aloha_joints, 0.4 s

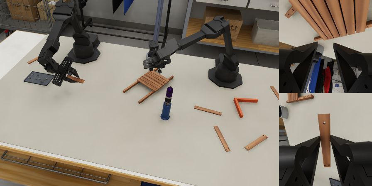R joints 5 26 82 29 97 -68, 445 -340 121, -41 45 -80, 82 -20 -54, 20. L joints 57 28 81 33 83 78, 209 34 97, -54 -17 -82, 45 -89 -12, 34. Camera 1261 138 887, -72 -12 -69, -21 98 4
[0.996, 0.497, 1.410, 0.584, 1.447, 1.362, 0.52, 0.085, 0.449, 1.424, 0.502, 1.689, -1.191, 0.30]

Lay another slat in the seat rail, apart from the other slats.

[0.926, 0.499, 1.458, 0.774, 1.452, 1.097, 0.52, 0.123, 0.386, 1.547, 0.708, 1.689, -0.993, 0.23]
